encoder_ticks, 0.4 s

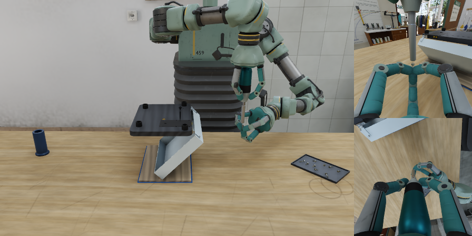R joints 100 -4 -88 60 -121 118 72, 545 79 246, -1 1 -100, -67 74 1, 23, tips 0 -19 146, 18 12 146, -16 9 146. L joints 21 39 -41 113 -146 18 -61, 544 78 127, 70 -71 -8, -60 -64 48, 0, tips 0 8 131, 7 -4 131, -6 -4 131. Torso joints 321. Base. Camera 1416 -90 515, -93 -4 -37, -4 100 -1
3188,2002,1049,2731,667,3393,2872,23,0,-19,146,18,12,146,-16,9,146,2287,2489,1587,3338,385,2254,1352,0,0,8,131,7,-4,131,-6,-4,131,321,0,0,2048

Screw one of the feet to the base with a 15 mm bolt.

3179,2002,1056,2732,666,3388,2695,8,2,4,133,-15,-9,120,13,-5,125,2286,2489,1583,3333,389,2245,1351,0,0,7,131,4,-2,129,-4,-2,129,324,0,0,2048
